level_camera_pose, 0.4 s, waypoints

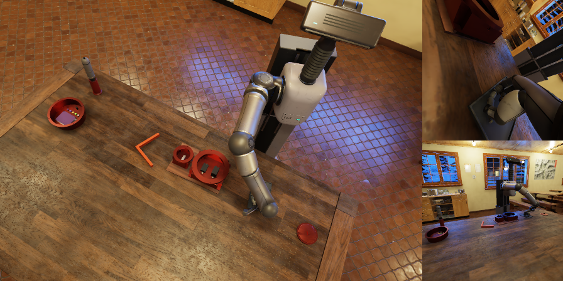R 307 1168 402, 0 100 -1, -4 1 100, 0, tips 15 34 90, 16 45 91, 6 37 53, -8 35 47. Base. Camera 1168, 9 85 52, 100 -10 0
R577792351500600499496501600000t500500500i500500500m500500500r500500500 B500500500

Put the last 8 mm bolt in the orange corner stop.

R577789350t500502499i501497498
